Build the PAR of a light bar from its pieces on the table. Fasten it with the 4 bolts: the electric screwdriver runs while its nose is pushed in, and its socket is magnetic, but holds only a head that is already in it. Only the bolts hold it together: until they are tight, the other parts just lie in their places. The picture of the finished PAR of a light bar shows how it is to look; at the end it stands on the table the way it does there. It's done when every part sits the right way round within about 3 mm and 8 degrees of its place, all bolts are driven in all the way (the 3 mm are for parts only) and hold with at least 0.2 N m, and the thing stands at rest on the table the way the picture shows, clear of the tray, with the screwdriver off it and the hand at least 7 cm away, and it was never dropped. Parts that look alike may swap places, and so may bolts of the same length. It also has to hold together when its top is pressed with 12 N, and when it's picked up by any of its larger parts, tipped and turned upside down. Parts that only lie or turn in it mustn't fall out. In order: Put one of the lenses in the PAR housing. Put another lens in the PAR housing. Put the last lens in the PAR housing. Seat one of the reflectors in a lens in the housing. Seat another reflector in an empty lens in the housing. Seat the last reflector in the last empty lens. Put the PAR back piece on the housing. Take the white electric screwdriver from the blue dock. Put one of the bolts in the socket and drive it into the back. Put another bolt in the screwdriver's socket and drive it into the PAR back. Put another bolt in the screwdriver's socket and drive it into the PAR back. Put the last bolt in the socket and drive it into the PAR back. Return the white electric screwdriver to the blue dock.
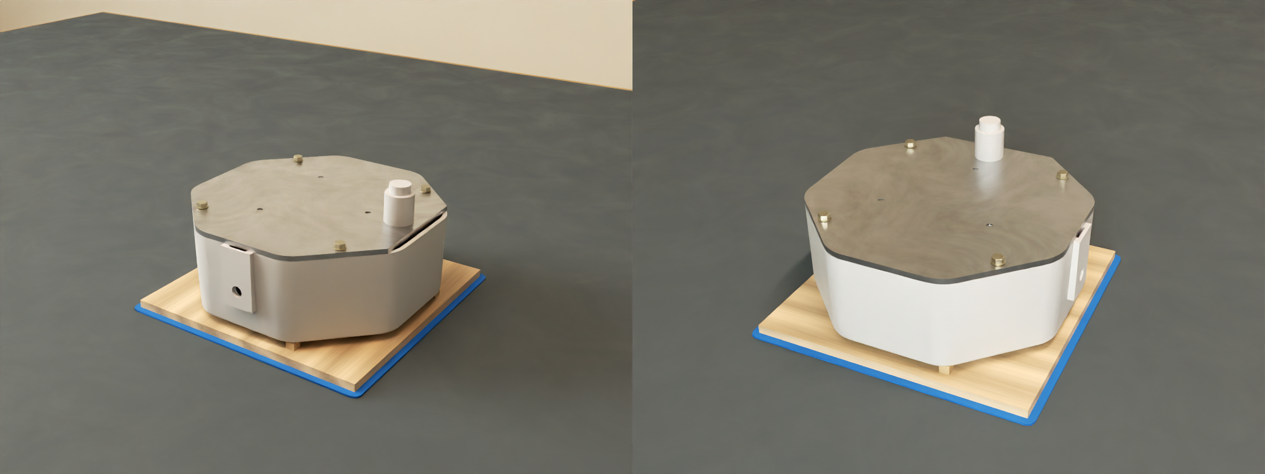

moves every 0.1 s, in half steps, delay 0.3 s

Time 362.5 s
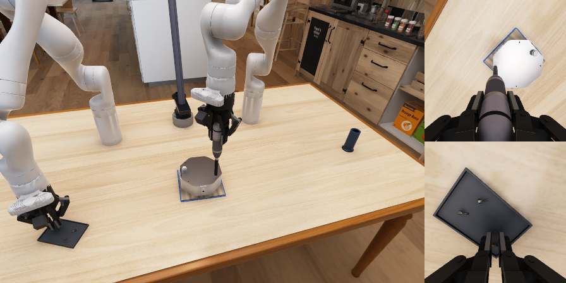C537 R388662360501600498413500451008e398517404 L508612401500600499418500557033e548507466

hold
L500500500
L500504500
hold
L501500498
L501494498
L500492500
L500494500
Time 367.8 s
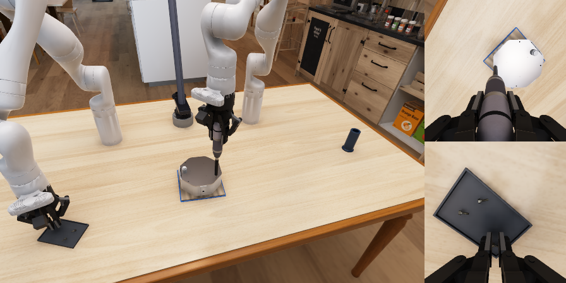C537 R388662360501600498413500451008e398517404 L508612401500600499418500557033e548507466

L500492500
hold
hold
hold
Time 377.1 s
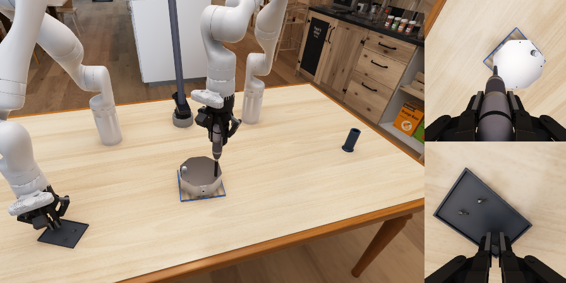C537 R388662360501600498413500451008e398517404 L508613401500600499418500557032e548507465

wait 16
L500500500
L501498498
L501496498
hold
L502496501
hold
L500498500
L500502500
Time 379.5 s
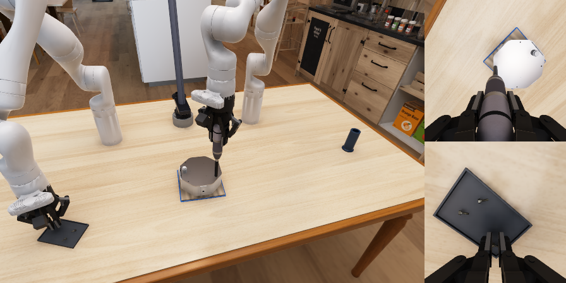C537 R388662360501600498413500451008e398517404 L508613400500600500418500557032e548507465

hold
hold
L500498500
hold
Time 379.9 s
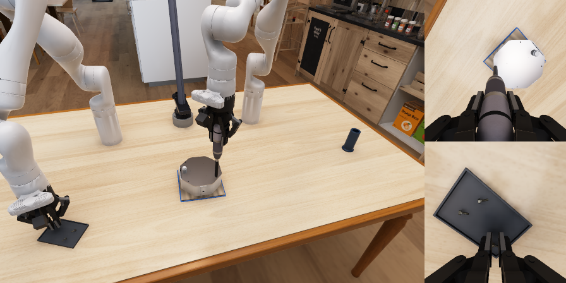C537 R388662360501600498413500451008e398517404 L508613400500600499418500557032e548507465

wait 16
L498498499
L498500499
L498502499
L498504499
L500504500
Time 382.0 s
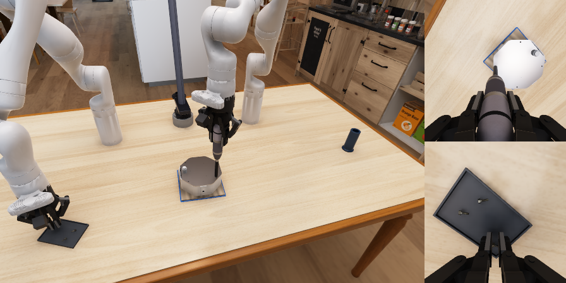C537 R388662360501600498413500451008e398517404 L508614401500600499418500557032e548507465

hold
L501502503
hold
hold
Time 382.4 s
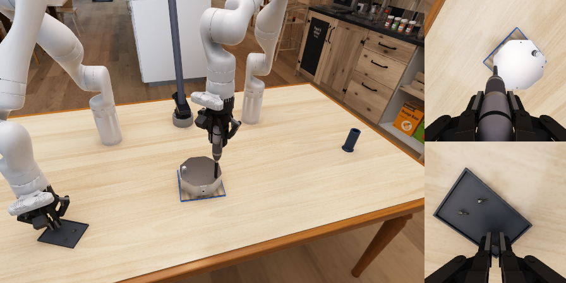C537 R388662360501600498413500451008e398517404 L508615401500600499418501557032e547507465

hold
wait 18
L500500500
hold
L500498500
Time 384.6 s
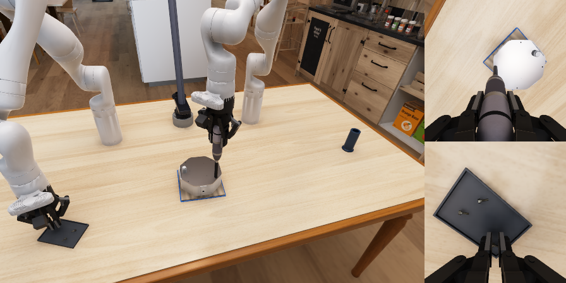C537 R388662360501600498413500451008e398517404 L508615401500600499418501557032e548507465

hold
hold
hold
hold
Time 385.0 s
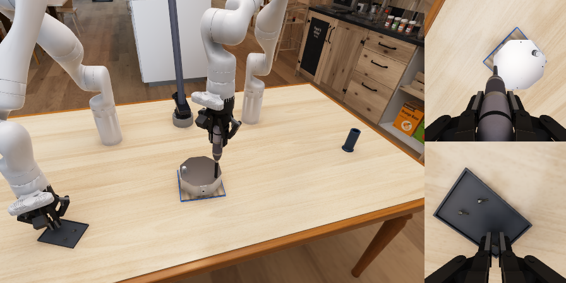C537 R388662360501600498413500451008e398517404 L508615401500600499418501557032e548507465

hold
hold
hold
hold
hold
hold
hold
hold
hold
hold
hold
hold
hold
hold
L500500500
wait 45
R500496500 L500502500
R501490498 L500504500
R501478498 L500508500
R503466499 L500510500
R504456500500496500500 L500510500
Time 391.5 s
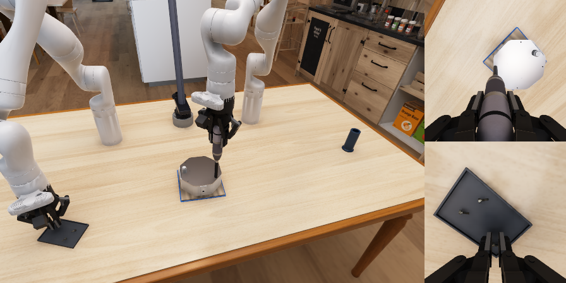C537 R388662360501600498413500451008e398517404 L508615401500600499418501557032e548507465

R505452498500490500500
R505456498500482500500
R508464497500474500500 L499510502
R512478498502466501500
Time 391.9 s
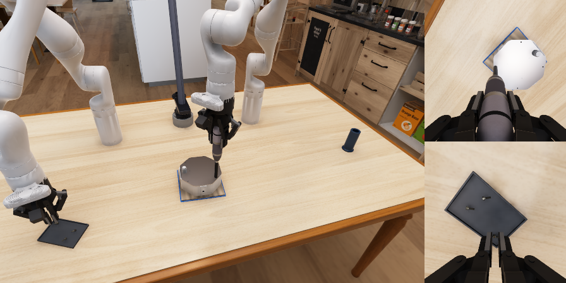C537 R388654360501600498414500449008e398514409 L508615401500600499418501557032e547507465

R512488496500458500500
R514498497500452500500e497500501 L500508500
R516502498500448500500
R520504499500446500500
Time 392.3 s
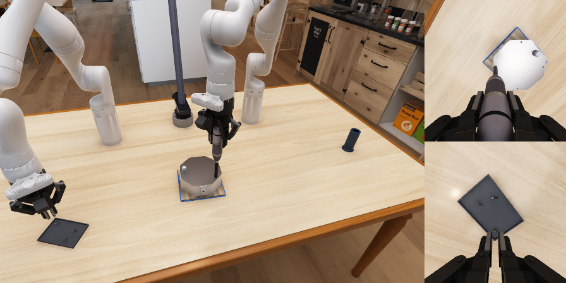C537 R390648359501600499426500433008e397510413 L508615401500600499418501557032e547507465

R516504498500446500500 L500510500
R516504498500448500500
R517506496500448500500
R515510495500452500500
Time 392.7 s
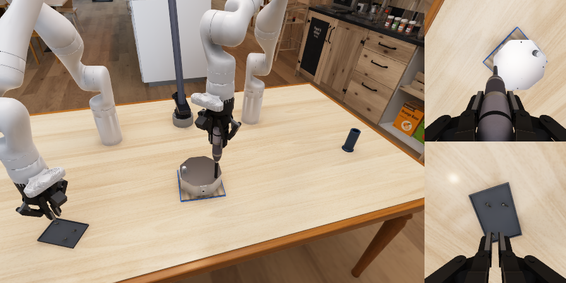C537 R394648358502600499456500410008e396510413 L508616401500600499418501557032e547507465

R517516496500458500500 L501508503
R513522499500466500500
R509530499500474500500
R504538500500482500500 L500508500
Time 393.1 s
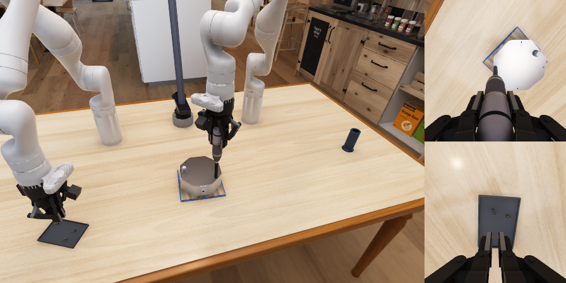C537 R398650357502600500491500400008e393511412 L508616401500600499418501557032e547507464

R504546500500490500500 L500510500
R503540499500496500500 L502510501
R501530498 L502510501
R498516499
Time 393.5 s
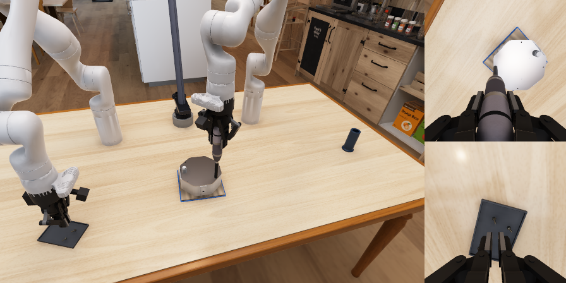C537 R400656357502600500509500400008e392514408 L508616401500600499418501557032e547507465

hold
hold
hold
hold
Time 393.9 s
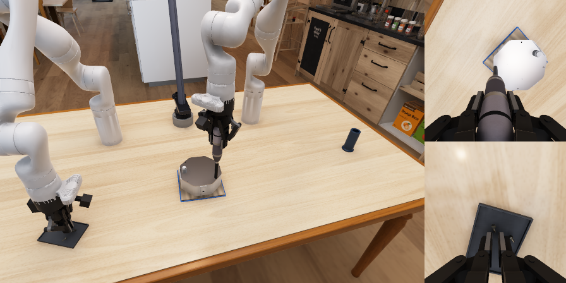C537 R400662357502600500509500400008e392518403 L508616401500600499418500557032e547507465

L502510501
hold
L501510503
hold
